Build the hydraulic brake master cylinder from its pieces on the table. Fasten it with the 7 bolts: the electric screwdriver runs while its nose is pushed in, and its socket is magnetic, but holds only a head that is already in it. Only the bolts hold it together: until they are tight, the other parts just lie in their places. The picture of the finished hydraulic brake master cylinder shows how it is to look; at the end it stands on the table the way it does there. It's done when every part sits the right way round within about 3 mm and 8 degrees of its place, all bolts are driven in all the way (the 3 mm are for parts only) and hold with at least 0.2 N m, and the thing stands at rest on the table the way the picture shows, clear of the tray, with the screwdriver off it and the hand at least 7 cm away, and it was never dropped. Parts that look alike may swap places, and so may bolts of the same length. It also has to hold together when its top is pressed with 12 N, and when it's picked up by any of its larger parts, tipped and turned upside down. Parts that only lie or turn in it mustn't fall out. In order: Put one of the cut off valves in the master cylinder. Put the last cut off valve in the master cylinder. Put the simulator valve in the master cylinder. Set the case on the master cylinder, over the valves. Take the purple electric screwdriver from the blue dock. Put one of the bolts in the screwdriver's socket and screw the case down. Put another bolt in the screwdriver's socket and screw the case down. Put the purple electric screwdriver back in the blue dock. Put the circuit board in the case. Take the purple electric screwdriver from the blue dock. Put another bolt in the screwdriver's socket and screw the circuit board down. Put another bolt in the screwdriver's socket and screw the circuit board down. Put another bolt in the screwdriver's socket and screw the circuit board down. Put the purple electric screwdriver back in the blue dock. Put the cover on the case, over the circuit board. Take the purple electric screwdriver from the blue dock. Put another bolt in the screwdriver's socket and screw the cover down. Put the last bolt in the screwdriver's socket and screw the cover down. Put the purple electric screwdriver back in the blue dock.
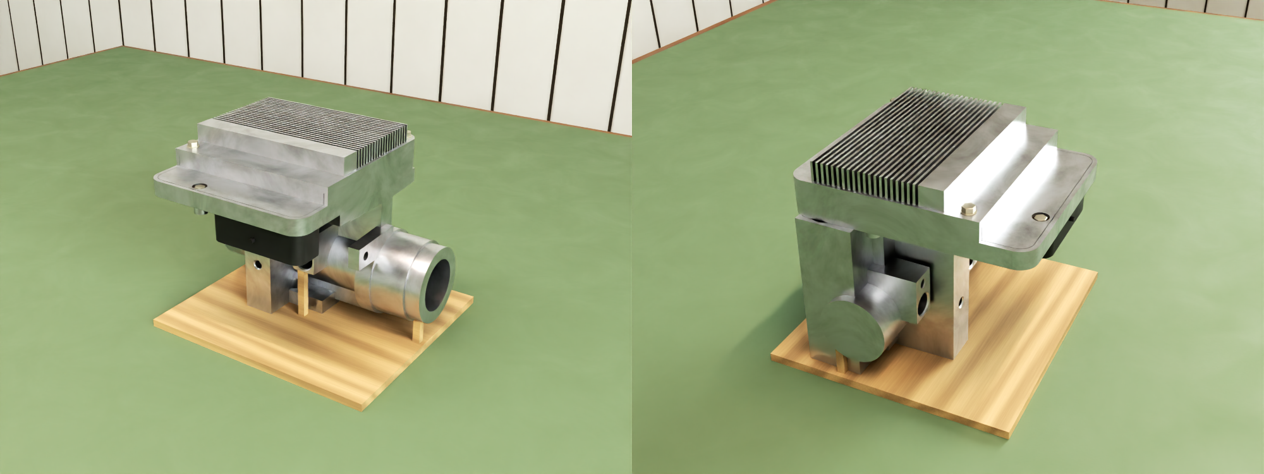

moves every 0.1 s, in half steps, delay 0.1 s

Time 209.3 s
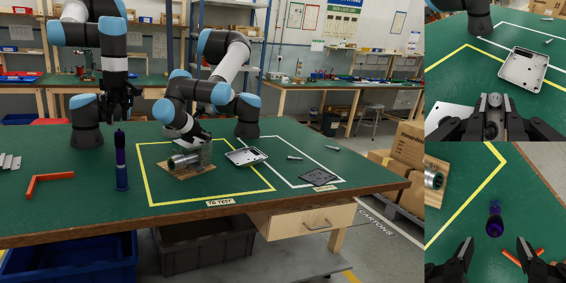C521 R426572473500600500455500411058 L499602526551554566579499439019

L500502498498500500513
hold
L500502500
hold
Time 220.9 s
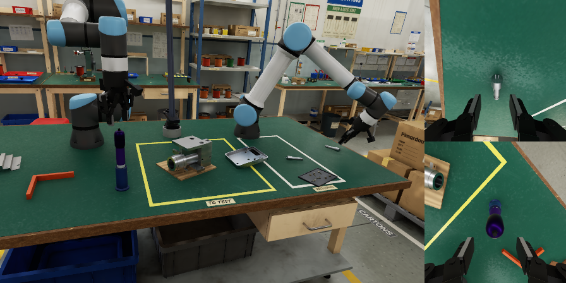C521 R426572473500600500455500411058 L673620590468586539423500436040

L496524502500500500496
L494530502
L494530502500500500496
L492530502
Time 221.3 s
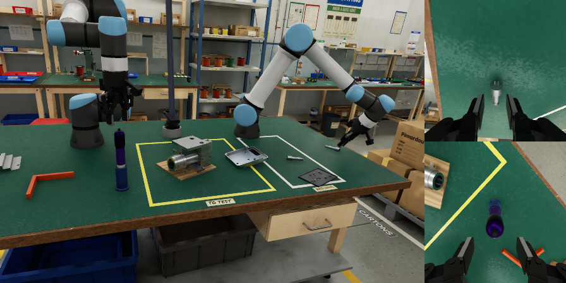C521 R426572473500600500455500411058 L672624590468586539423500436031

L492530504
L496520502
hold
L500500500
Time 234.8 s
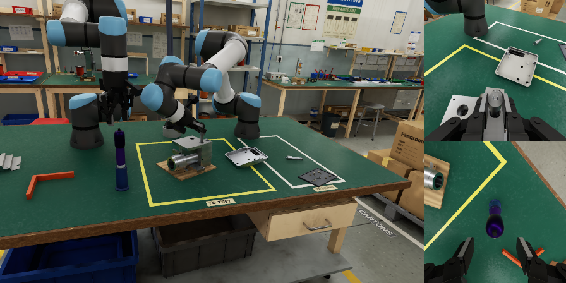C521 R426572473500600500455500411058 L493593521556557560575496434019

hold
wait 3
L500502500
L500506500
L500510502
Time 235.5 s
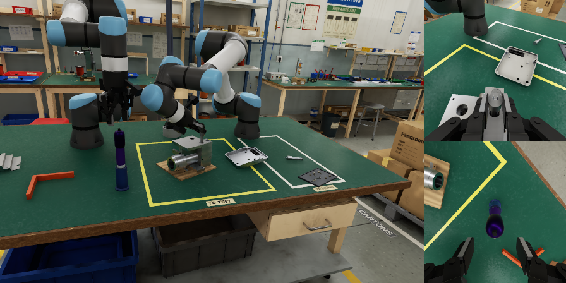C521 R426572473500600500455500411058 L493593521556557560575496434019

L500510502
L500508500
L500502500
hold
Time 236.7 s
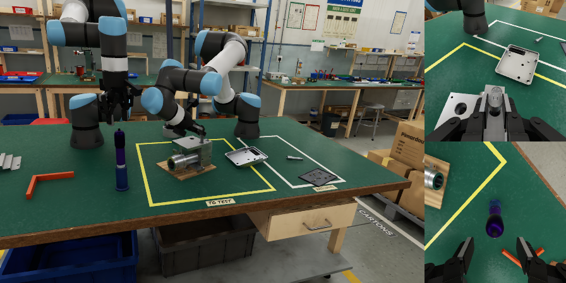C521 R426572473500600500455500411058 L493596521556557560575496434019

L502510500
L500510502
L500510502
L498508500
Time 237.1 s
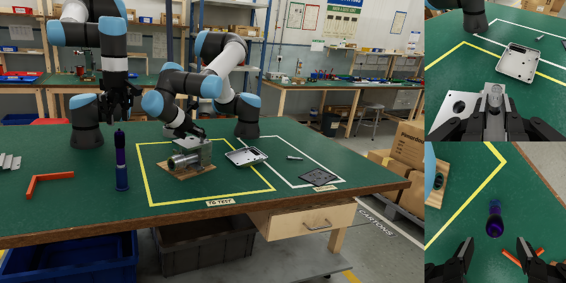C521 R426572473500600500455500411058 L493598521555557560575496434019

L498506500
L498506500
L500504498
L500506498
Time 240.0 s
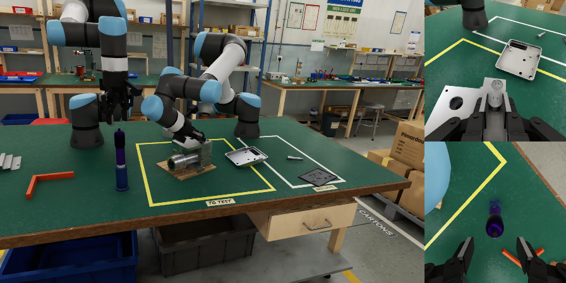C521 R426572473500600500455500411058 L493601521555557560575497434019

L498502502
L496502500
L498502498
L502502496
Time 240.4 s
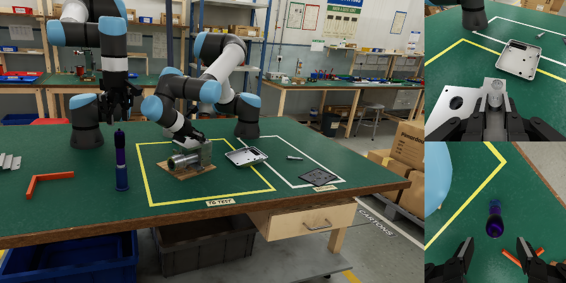C521 R426572473500600500455500411058 L493602521556557560575496434019

L502502498
L502500502
L500500504
L500500506
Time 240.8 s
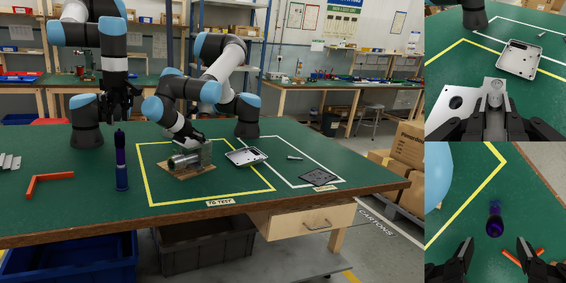C521 R426572473500600500455500411058 L493602521555557561575497434019

L500502506
L500502502
hold
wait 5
L500502502500500500515
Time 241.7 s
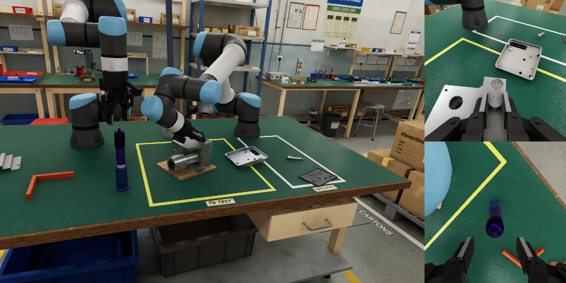C521 R426572473500600500455500411058 L493602521556557560575496434019

L500502502500500500513
hold
L502502500
hold
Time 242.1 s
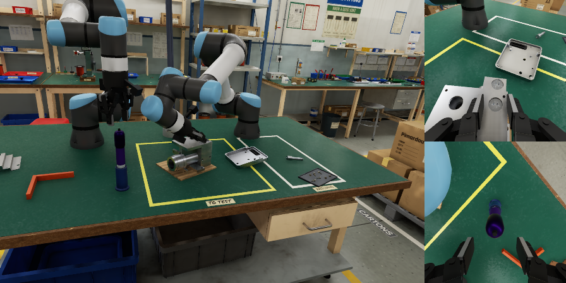C521 R426572473500600500455500411058 L493602521556557560575497434032

hold
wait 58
L498494500
L492472494
L494450492496498498500
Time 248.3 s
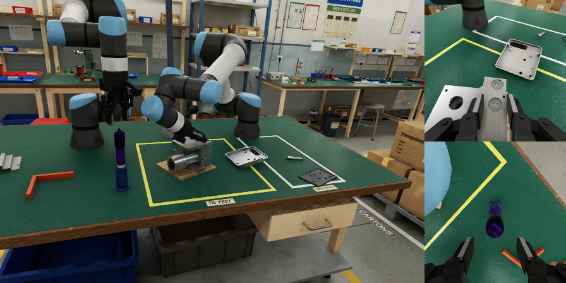C521 R426572473500600500455500411058 L493602521556557560575497434032

L512440495485490489500
L536448504471482483504
L561472517461474476500
L583494524453468472497
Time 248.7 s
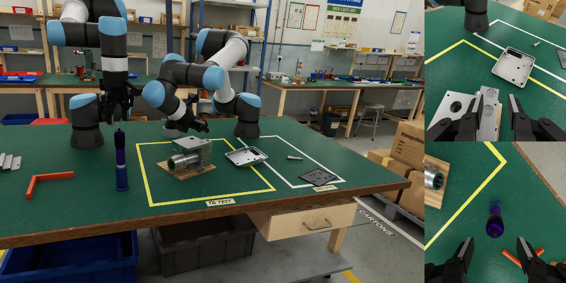C521 R426572473500600500455500411058 L495590520555560557579484441037

L591506531451466474500
L594508533447466475500
L592514533449464475500
L592516533449462477500
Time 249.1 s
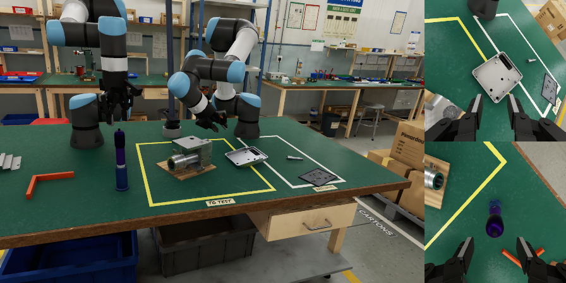C521 R426572473500600500455500411058 L515591526555568548583451474034

L592520535449462479500
L588520535449464479503
L590520537449462481500
L592518537449460483500
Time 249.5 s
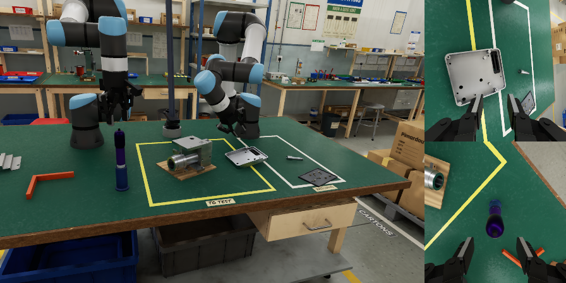C521 R426572473500600500455500411058 L535595534554575538574436520036

L590516535451458485500
L592516533451458485500
L593518531451458487500
L592522533450456489505
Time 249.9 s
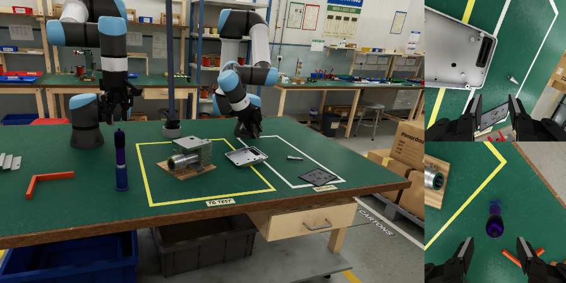C521 R426572473500600500455500411058 L555599542553581526553444564037

L592522533452456492500
L592524533452458492500
L592528535452456494500
L584536532456458496500
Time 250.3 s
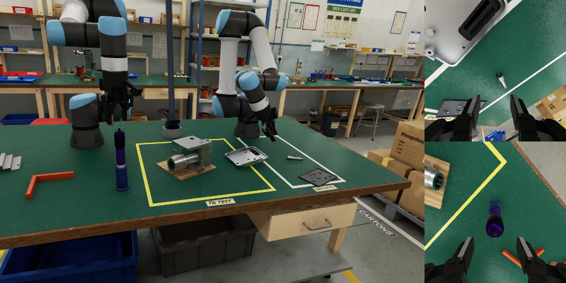C521 R426572473500600500455500411058 L576604549551585514523471593042

L575548528462464496500
L557556519472474497500
L532556510484486497503
L512546503
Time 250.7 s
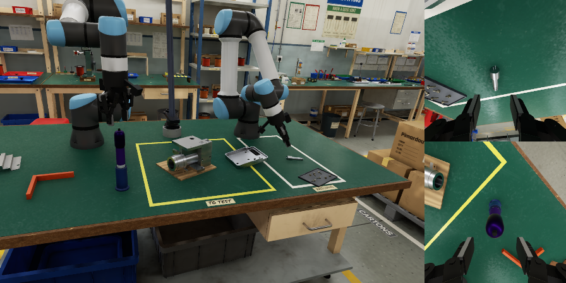C521 R426572473500600500455500411058 L592614555550587504495498600042

L502524500500502498494
hold
L500500498
hold
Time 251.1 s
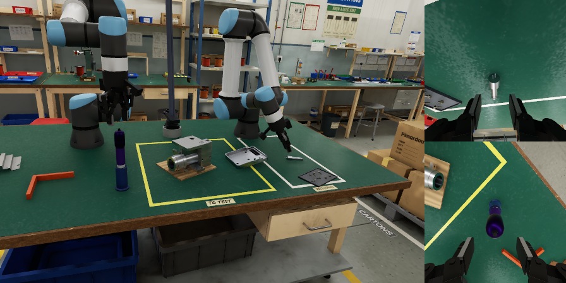C521 R426572473500600500455500411058 L593620556550586503494500600040

hold
hold
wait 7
L500504500500500500496
L502516498
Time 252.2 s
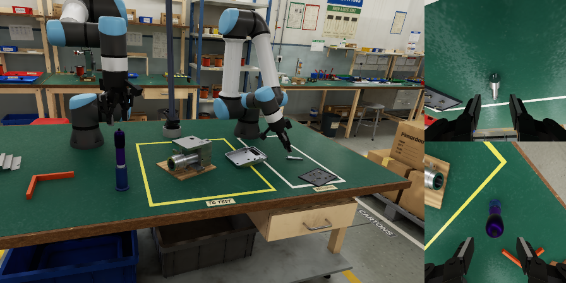C521 R426572473500600500455500411058 L593620556550586503494500600040

L504526498500500500497
L504530500
L502530500500500500495
L502530500
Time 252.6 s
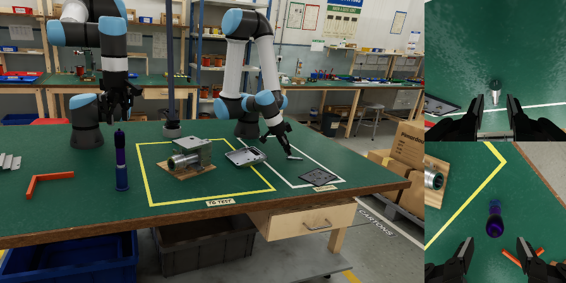C521 R426572473500600500455500411058 L594625555550586503494500600032

L502524500
L500512500
hold
L500500500
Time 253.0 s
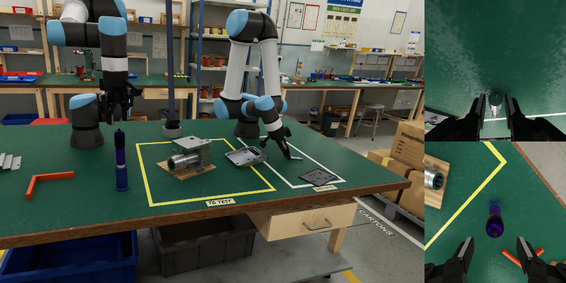C521 R426572473500600500455500411058 L594630555550586503494500600027

hold
L500500500500500500473
hold
hold
hold
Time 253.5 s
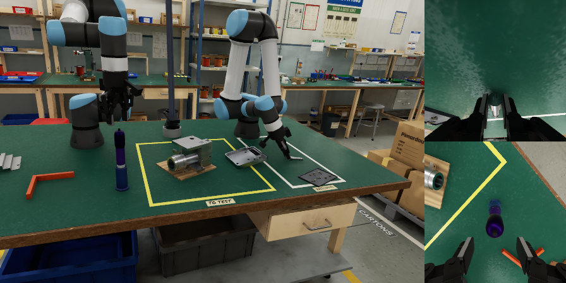C521 R426572473500600500455500411058 L594630555550586503494500600019

hold
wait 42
L500482502
L500456502
L496428498500500504500
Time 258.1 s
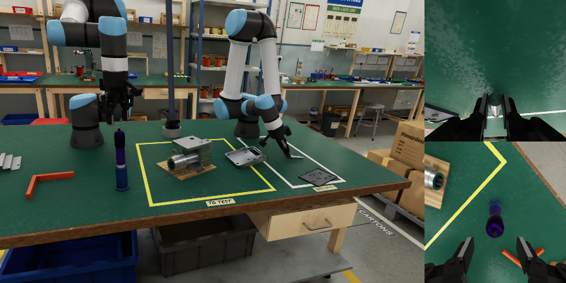C521 R426572473500600500455500411058 L594627556550586503494500600019

L490408495499500510500
L476402495499500520500
L462402494498500530500
L440416489498498538500
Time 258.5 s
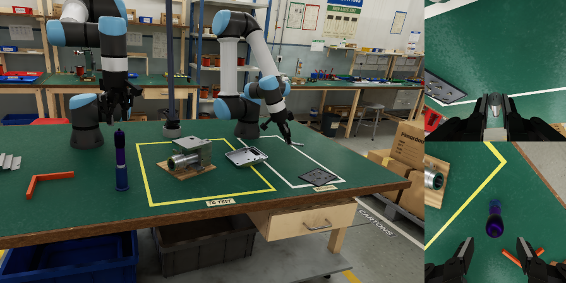C521 R426572473500600500455500411058 L591608555542591502494501600019

L419436484498498542500
L407450479498500542500
L403462475498502542500
L405472473498500542500
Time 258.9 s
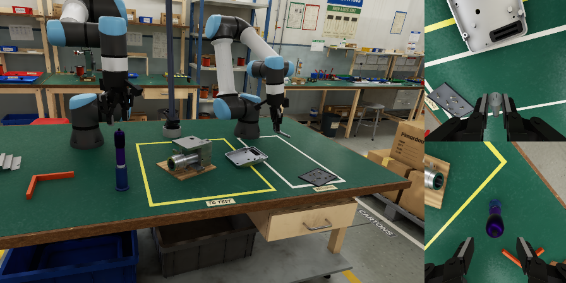C521 R426572473500600500455500411058 L573595551514599500494501600019

L403474473498500542500
L399476475498500542500
L397478475498500540500
L395480475498500540500
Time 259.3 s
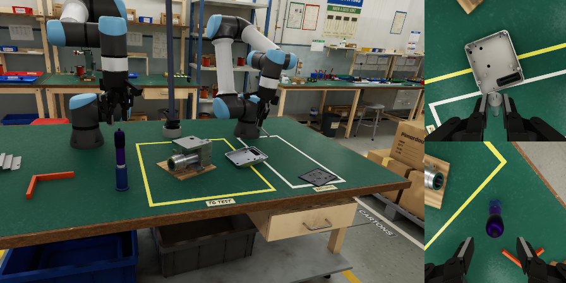C521 R426572473500600500455500411058 L552589545485599498494501600019

L393480479498500542500
L393480479496500542500
L393480479496500540500
L395480479496500540500
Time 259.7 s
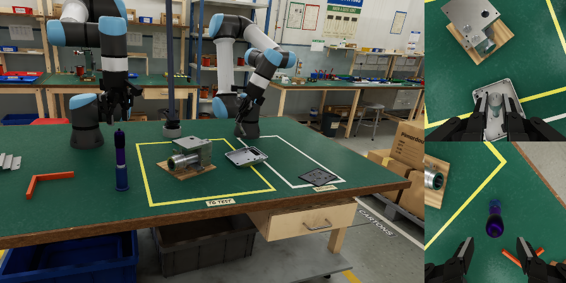C521 R426572473500600500455500411058 L529585541458591496494501600019

L399480479498500540500
L405482481498500538500
L407482483496500536500
L413486484496500534500
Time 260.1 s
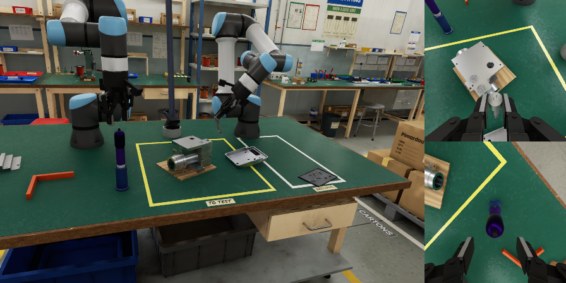C521 R426572473500600500455500411058 L507580537436577495494501600019

L417490484496500534500
L425498484496500530500
L435504485499498526500
L456520490499498520500
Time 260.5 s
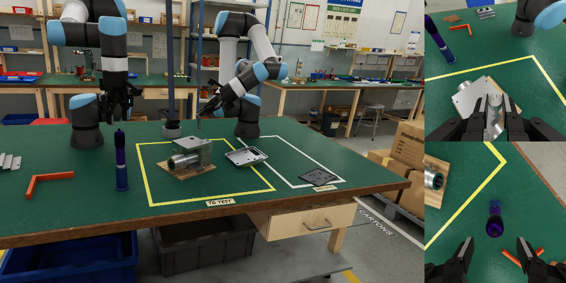C521 R426572473500600500455500411058 L490579533421561494494502600019

L480536497
L496530500
L500514500500500502500
hold
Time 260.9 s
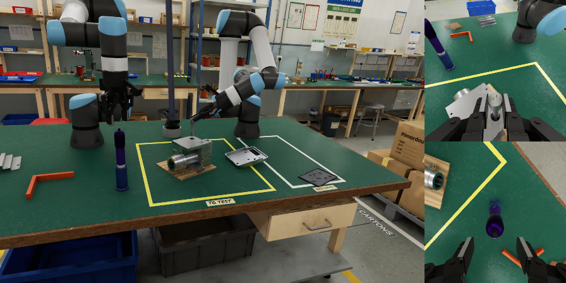C521 R426572473500600500455500411058 L485584532417555493493502600019

L500500500
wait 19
L500500500
L500508500
L500518500
L502522498
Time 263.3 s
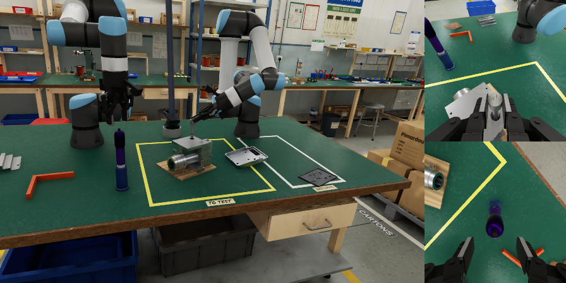C521 R426572473500600500455500411058 L485586532417555493494502600019

L502522498
L502522500
L502522498
L500514498
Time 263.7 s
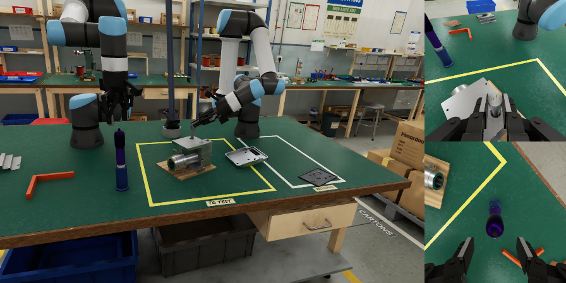C521 R426572473500600500455500411058 L486591532417555493493502600019

L500504500
hold
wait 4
L498500500
hold
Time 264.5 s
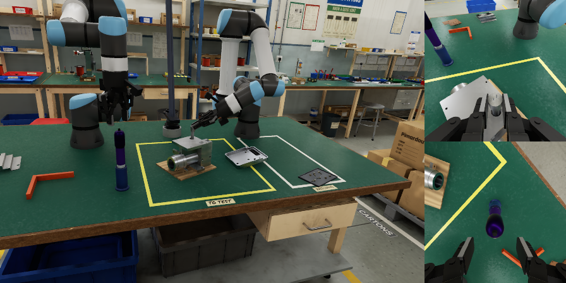C521 R426572473500600500455500411058 L486592532417555493493502600019

hold
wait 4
L500502500
L500506500
L498510500
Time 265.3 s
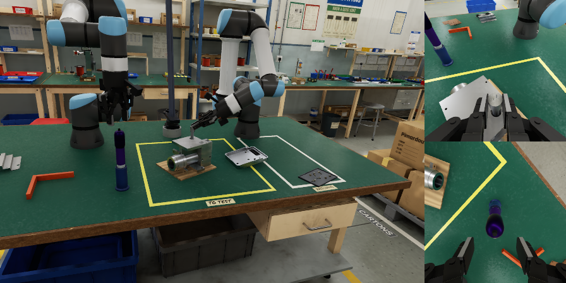C521 R426572473500600500455500411058 L486592532417555493493502600019

L498510500
L500508500
hold
hold
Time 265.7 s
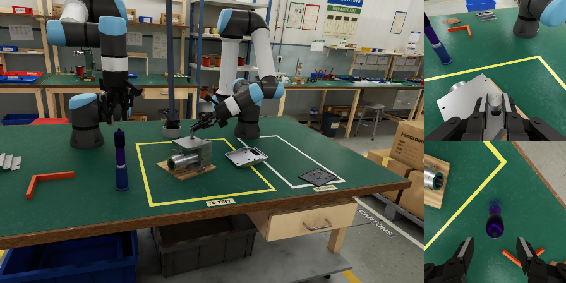C521 R426572473500600500455500411058 L485594532417555493493502600019

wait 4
L500502500
L498506500
L496512500
L498514500
L500514502
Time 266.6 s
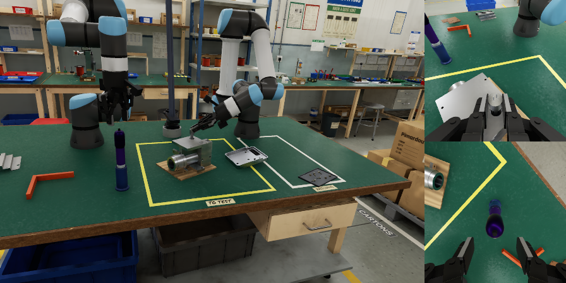C521 R426572473500600500455500411058 L485596532417556493493502600019

L500512502
L498508502
L498510502
L496510502
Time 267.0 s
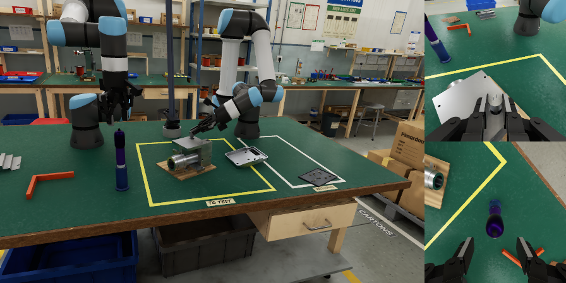C521 R426572473500600500455500411058 L485598532417555493493502600019

L496512500
hold
L498512500
hold
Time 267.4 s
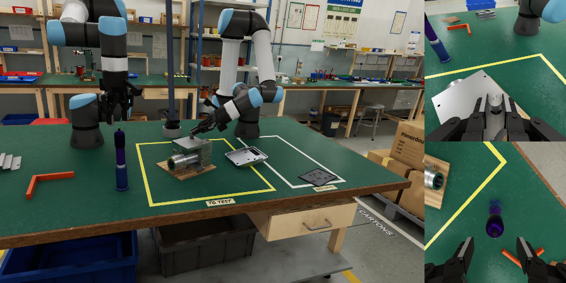C521 R426572473500600500455500411058 L485599532417555493493502600019

L500512502
L500506502
L498508502
L498506504
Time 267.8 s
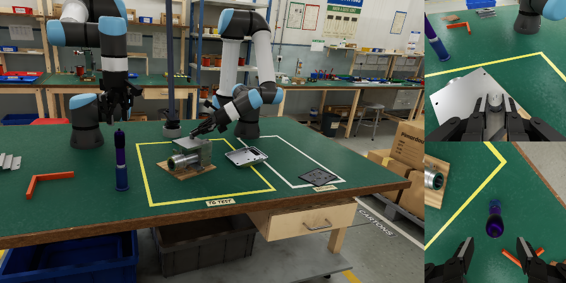C521 R426572473500600500455500411058 L485600532417555493493502600019

L496510502
L496512502
L496512500
hold
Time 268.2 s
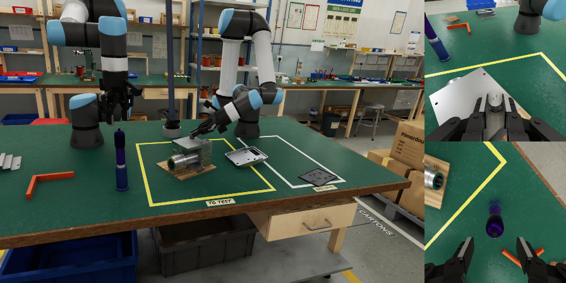C521 R426572473500600500455500411058 L485600532416554493493503600019

L496508500
L498508500
L498506500
hold
L498506502
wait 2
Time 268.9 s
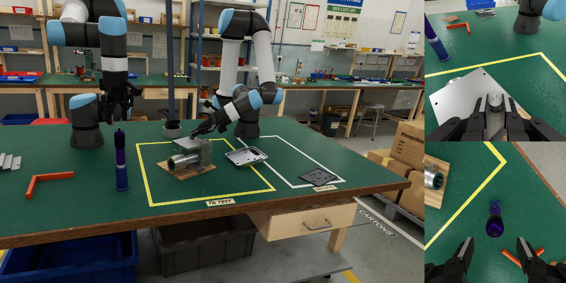C521 R426572473500600500455500411058 L485600532417555493493502600019

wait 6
L500504502
L500504504
L496504504
L494504504
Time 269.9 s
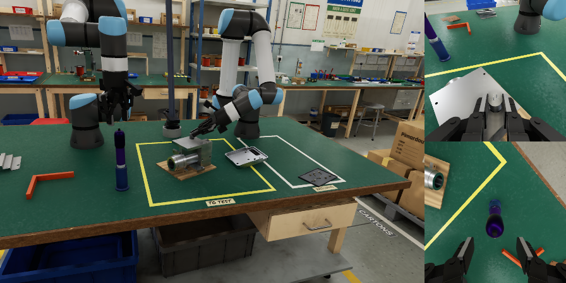C521 R426572473500600500455500411058 L485600532417555493493503600019

L490504501
hold
L494504498
L496504500
